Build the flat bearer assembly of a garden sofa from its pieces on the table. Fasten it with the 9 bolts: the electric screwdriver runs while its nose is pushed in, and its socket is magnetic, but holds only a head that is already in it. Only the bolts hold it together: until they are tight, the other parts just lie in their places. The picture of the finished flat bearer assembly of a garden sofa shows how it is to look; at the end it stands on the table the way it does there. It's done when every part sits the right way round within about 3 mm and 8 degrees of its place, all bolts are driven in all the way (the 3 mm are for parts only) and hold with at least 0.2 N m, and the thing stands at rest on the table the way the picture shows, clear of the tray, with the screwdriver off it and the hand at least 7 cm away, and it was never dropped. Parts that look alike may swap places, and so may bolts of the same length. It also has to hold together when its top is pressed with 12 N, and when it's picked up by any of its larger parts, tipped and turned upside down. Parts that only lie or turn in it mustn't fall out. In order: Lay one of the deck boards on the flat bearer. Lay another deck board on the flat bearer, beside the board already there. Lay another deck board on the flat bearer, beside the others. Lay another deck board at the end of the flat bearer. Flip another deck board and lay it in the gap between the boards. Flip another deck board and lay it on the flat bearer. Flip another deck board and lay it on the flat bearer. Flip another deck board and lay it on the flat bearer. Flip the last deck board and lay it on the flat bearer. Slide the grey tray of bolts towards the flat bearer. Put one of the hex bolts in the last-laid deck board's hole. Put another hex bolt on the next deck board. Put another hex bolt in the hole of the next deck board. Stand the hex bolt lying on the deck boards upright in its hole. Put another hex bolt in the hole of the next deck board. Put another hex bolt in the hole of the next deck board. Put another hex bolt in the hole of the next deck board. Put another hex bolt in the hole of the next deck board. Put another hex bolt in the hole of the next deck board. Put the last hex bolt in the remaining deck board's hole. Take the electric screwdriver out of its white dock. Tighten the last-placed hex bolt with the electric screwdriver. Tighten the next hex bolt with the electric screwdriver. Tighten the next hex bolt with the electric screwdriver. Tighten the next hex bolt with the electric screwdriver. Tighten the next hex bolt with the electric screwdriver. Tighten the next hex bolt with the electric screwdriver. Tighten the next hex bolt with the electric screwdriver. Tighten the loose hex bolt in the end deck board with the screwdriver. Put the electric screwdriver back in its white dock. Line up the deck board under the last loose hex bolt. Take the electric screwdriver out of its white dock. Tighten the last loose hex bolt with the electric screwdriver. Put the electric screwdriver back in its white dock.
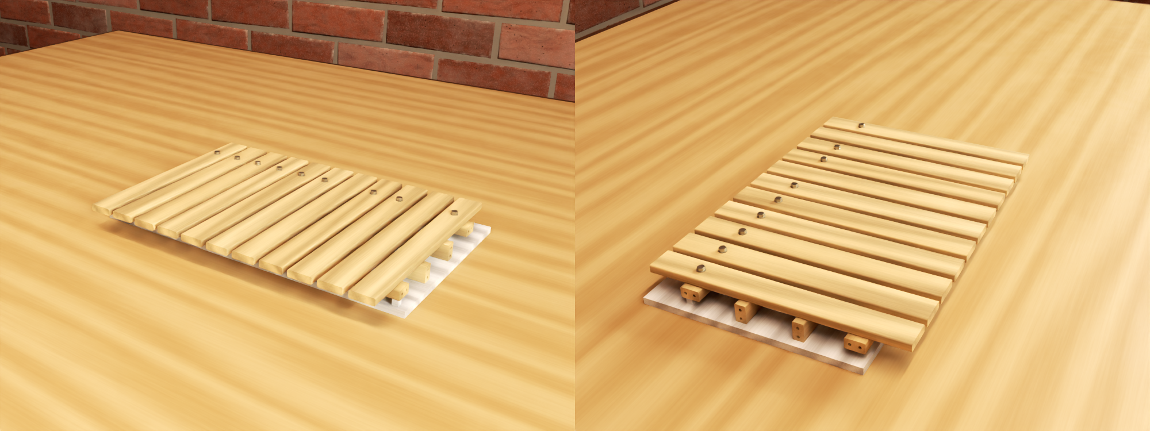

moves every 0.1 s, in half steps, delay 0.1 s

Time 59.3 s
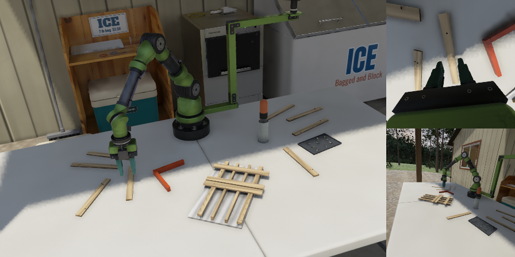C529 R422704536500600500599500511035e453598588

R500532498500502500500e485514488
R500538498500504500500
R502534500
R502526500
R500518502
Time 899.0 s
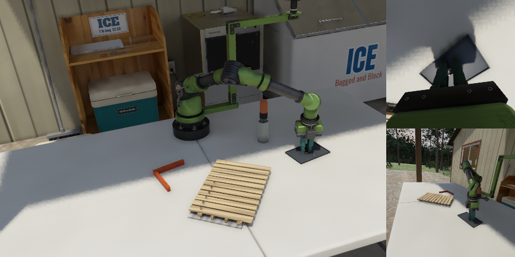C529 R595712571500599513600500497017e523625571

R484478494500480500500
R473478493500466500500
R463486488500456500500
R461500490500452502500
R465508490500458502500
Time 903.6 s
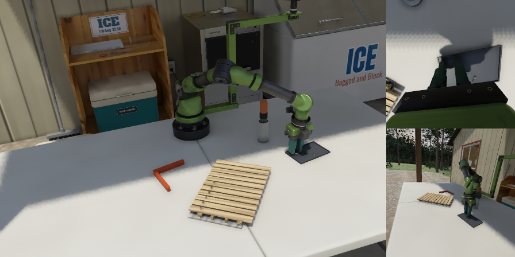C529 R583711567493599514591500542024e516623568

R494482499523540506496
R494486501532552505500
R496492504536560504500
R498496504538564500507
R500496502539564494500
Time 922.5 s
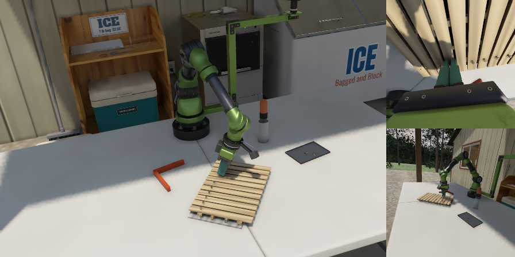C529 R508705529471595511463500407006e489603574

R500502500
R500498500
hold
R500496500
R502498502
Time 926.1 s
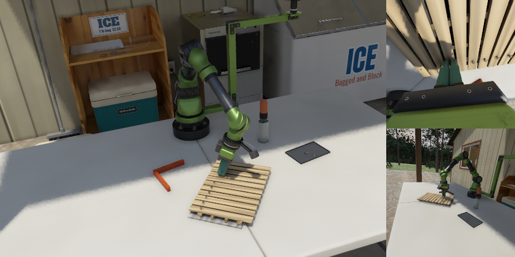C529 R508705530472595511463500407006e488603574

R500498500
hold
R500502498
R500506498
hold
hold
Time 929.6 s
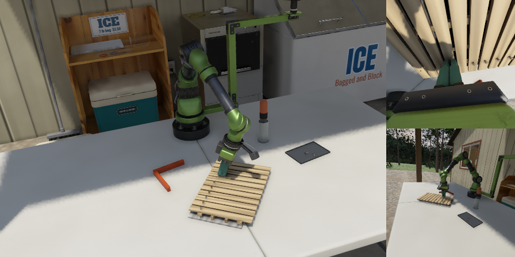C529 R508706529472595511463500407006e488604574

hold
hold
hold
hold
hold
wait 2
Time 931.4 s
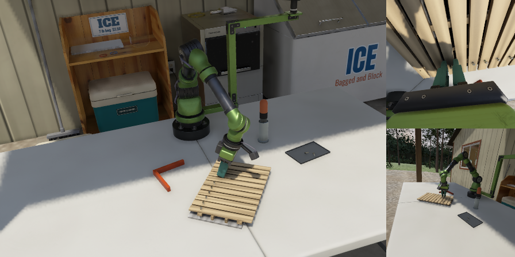C529 R508706529472595511463500407015e488604574

hold
hold
hold
hold
hold
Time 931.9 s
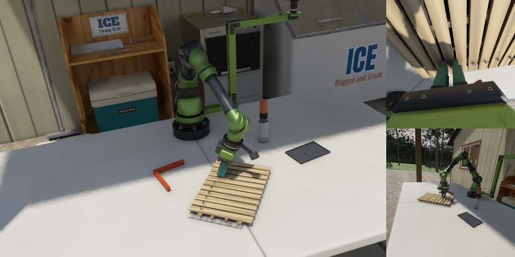C529 R508706529472595511463500407015e488604574

hold
hold
hold
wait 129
R500498500
R500492500
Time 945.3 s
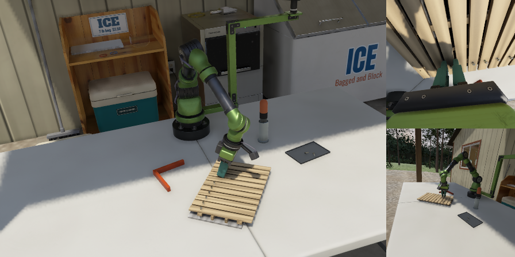C529 R508706529472595511463500407015e488604574

R504486502500498498511
R516480506499496494500
R529478511495494487500
R551480517492490477500
R570482523491486469500
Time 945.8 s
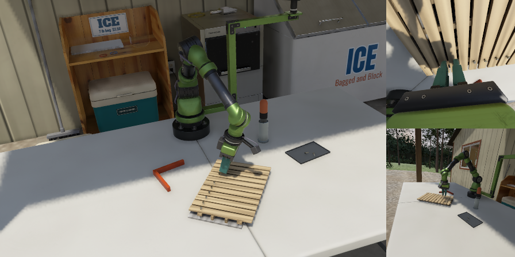C529 R513701531479597508467500406023e487599579

R588484529490482463500
R595488534488480459500e478482524
R599492538490478455500
R601496538493478453500
R601500538494480455500
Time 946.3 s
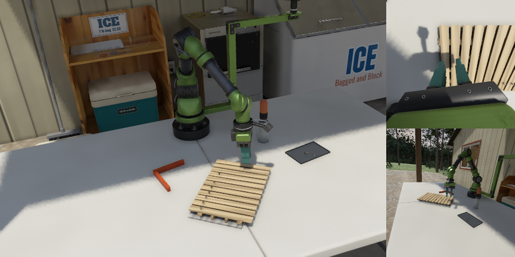C529 R535698539511599498483500402026e483595584

R601504538496480455500
R601506538499478454500e467538450
R599508538501478454500
R597512538503480454500
R595516538503480454500
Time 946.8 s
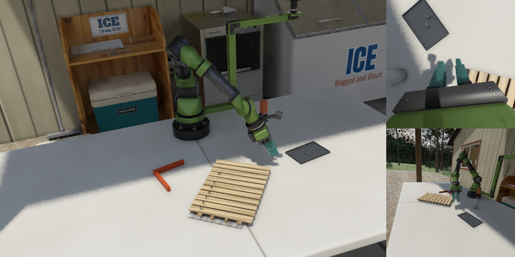C529 R562699550551586502503501400026e477602575

R595518540505480454500
R591520539506480456500
R577518536506482460500
R561514530505486468500
R544512522504490478500
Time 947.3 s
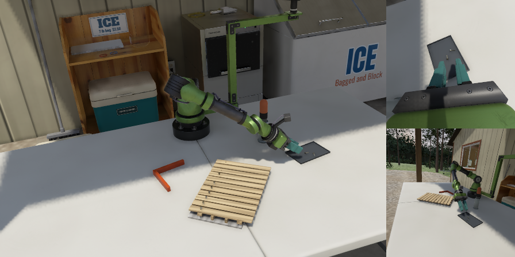C529 R588704561580556519523500403026e474637552

R527508515503494486500
R512504505
hold
hold
hold
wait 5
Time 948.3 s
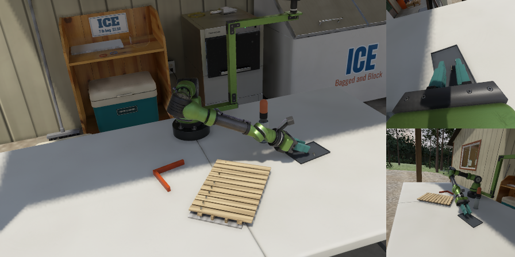C529 R593706564584549523526500403026e474644550

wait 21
R500500500500498498485
R500502500
R502504500
R504508502
R506510503
R506510503
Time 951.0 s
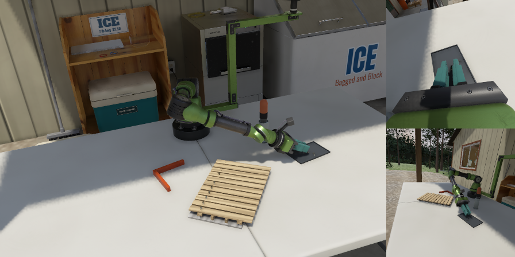C529 R593707564584548524527500404011e474646550

R504510502
R502510500
R502510500
R502510502
R500510502
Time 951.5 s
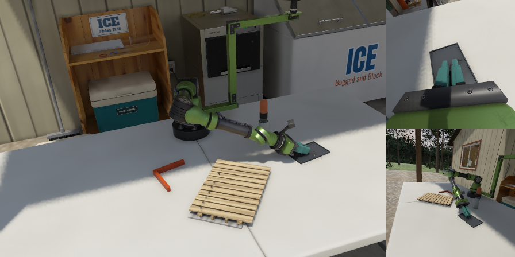C529 R594710565584548524527500404011e476648549

R500508500
R500504500
hold
hold
hold
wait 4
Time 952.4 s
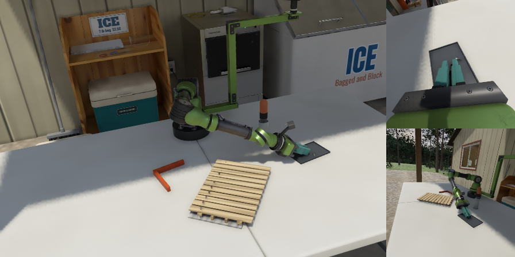C529 R595710565584548523527500404011e476649549

R498506500500500502500
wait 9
R498504502500500502497
hold
hold
hold
hold
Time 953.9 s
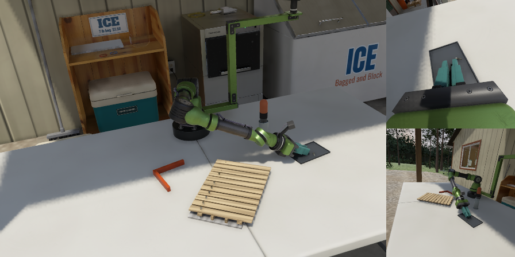C529 R594710565584548523527500404011e476649549

R500504498500500500497
hold
R500504498500500502500
hold
hold
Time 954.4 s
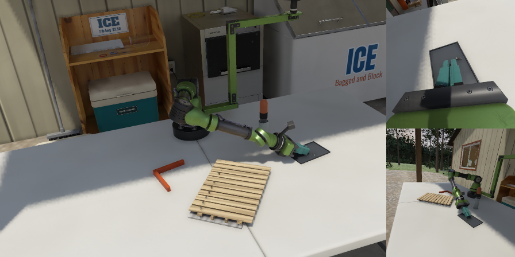C529 R594710565584548524527500404006e476649549

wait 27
R498500500
R498494500
R490482497500502504500
R479472494499506508500
R457470486497510514500
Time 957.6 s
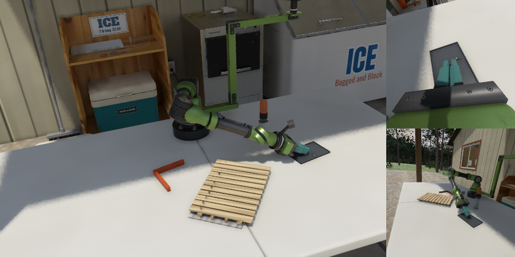C529 R593708564583550523526501403006e475642551

R436470479496512520500
R420472474495516526500
R408476471495518530500e472390563
R402478470497520532500
R401480470499520534500
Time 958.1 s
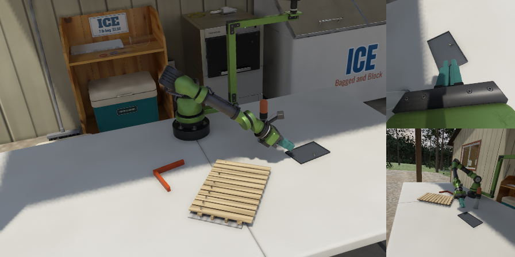C529 R572700557573568508511500401006e467613566

R399484468499520534500
R397488468501522534500e496432576
R393490469503522534500
R391494469503520534500
R393498469505520535500
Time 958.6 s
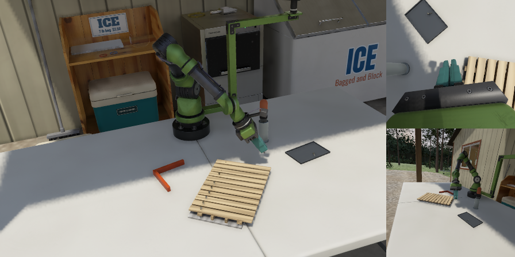C529 R544696549548588496491501400006e466595586

R394500471507522535500e518474542
R396502474507522535500
R398504476509520533500
R406506478509518531500
R420506480507516527500
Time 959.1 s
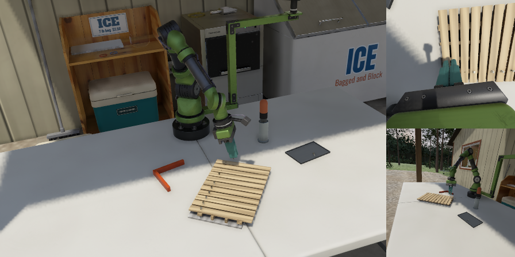C529 R516696541518598495471501404006e471590593

R441506486506512519500e499504492
R461504490505508513500
R480502496
R494500499
R498500500500500502500
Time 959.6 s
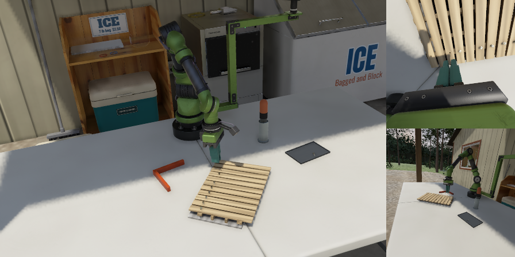C529 R504697539505600499463501407006e471591592

hold
hold
hold
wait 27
R504504498502500504500
R508508497505500511500
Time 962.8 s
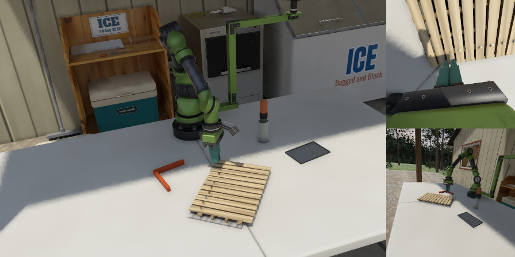C529 R504698538503600499463500407006e471591591

R515510493508500521500
R519514492511500529500
R523516490513500531500
R521516490511500529500
R515514493508500523500
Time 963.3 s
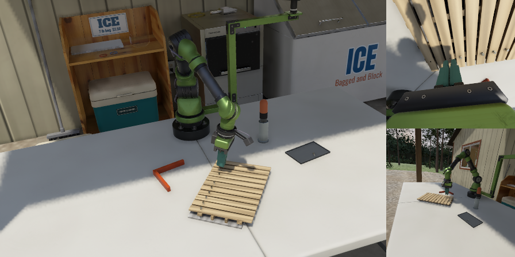C529 R509701536481598508463500407006e479597582

R510512497505500515500
R504510498
R502510500502500502500
R500508500
R500508500
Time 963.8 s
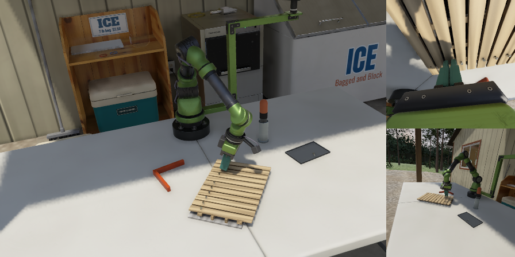C529 R511704536472595512463500407006e486602575

R498508500
R498508500
hold
hold
hold
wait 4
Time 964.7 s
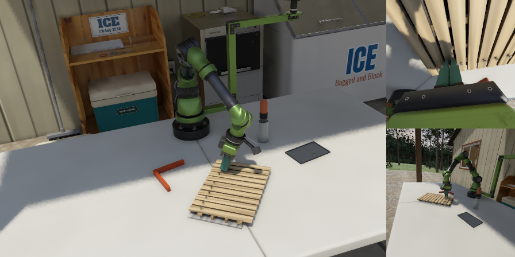C529 R511705536471595512463500407006e486602575

hold
R498506500
R498504500
R498500500
R498498502
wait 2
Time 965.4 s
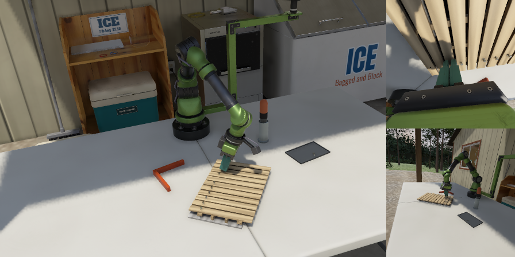C529 R510704536472595512463500407006e486602575

R500502500
R500506500
R500506500
hold
hold
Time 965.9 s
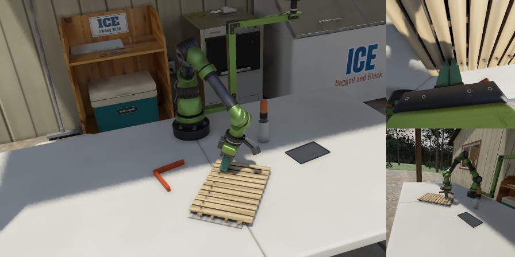C529 R510705536472595511463500407006e486602575

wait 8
R500502500
R500504500
hold
R498502500
hold
hold
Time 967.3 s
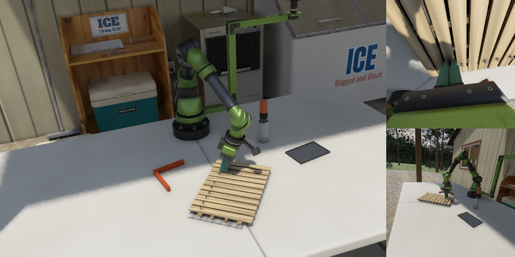C529 R510706536472595511463500407006e486602575

hold
hold
hold
hold
hold
R500500500500500500509
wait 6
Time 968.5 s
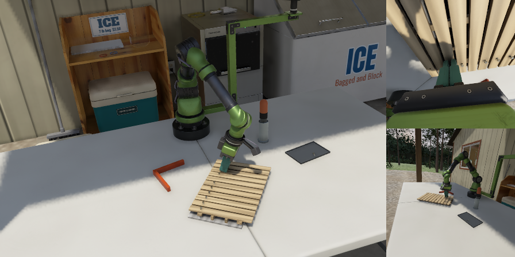C529 R510706536472595512463500407006e486602575

hold
hold
hold
hold
hold
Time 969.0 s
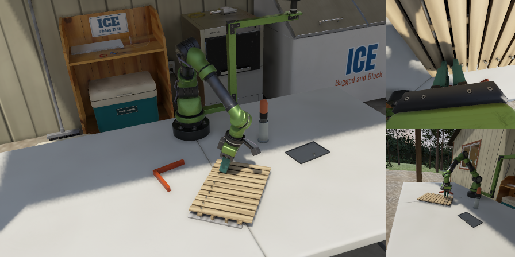C529 R510706536472595511463500407015e486602575

hold
hold
hold
hold
hold
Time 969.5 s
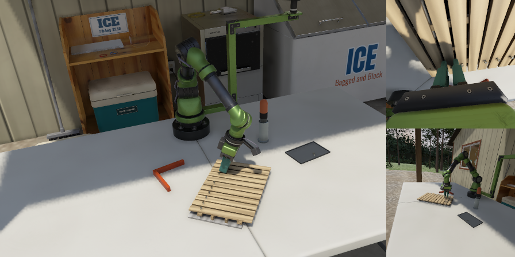C529 R510706536472595511463500407015e486602575

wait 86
R500498500
R500492500
R506484503500496500511
R519478508498488498500e499490512
R537474512498476498500
R557476516500462496500
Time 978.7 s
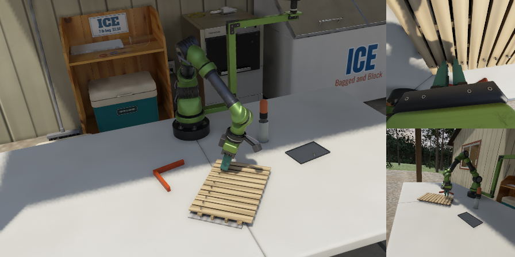C529 R513702537472596509469500405023e486600577

R578482520501450494500
R592488523499442492500
R602492528499438492500e530504501
R603496530501436492500
R603498530503436492500
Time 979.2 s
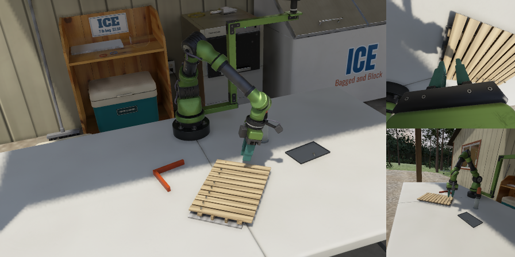C529 R537698543477597495520500402026e494600579

R603502530505436492500
R603508530505436492500
R601514530505436492500e540532480
R601516532507436493500
R599518532507438493500
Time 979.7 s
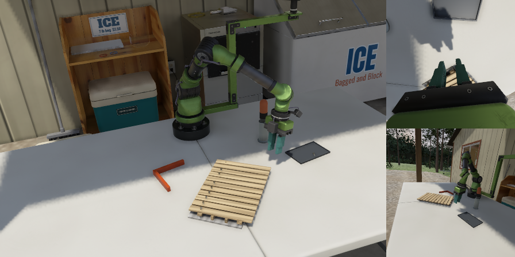C529 R565700552488599489573501432026e506608575

R597520534507438495500
R597522534506436497500
R595522532506440497500e557554494
R584520528506448497500
R566518525506458497500
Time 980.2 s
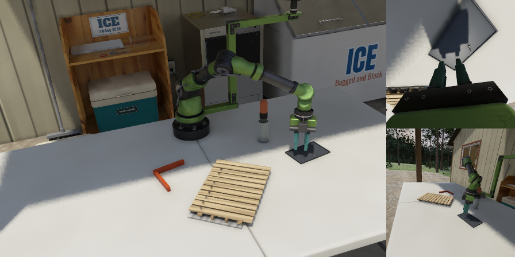C529 R589705560497600491598501479026e519618574

R545514517504470498500
R527510511502482498500
hold
R502500500500498500500
hold
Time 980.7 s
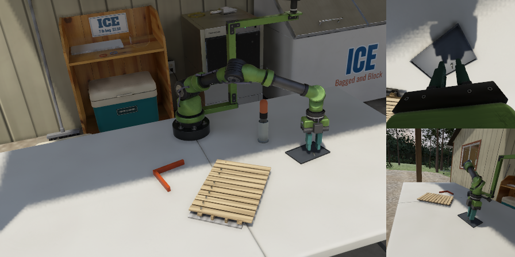C529 R600709565500600495600500504026e527625575

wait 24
R500500500500500500485
R500502500
R500504500
R502508500
R502510500
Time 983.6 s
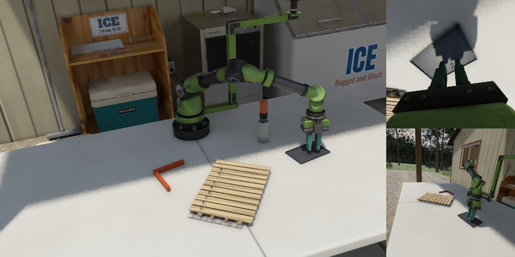C529 R600709565500600495600501504011e527626575

R500508500500502500500
R500508502
R500510502
R502512502
R502510500
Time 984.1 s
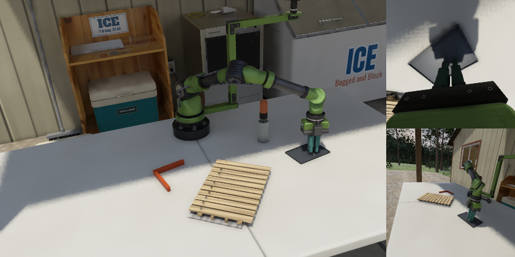C529 R600712565499600495600501503011e528627575

R502510500
R500508500
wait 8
R498504500500500500497
hold
hold
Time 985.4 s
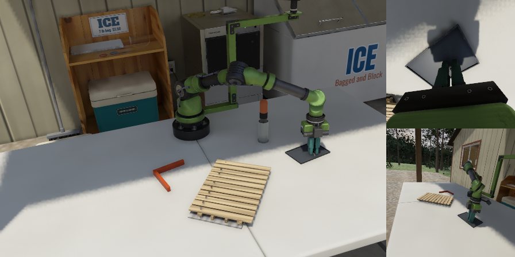C529 R601713565500600495600500503011e528628574

R498504500500500500506
R498504500500500500497
hold
hold
R498504500500500502506
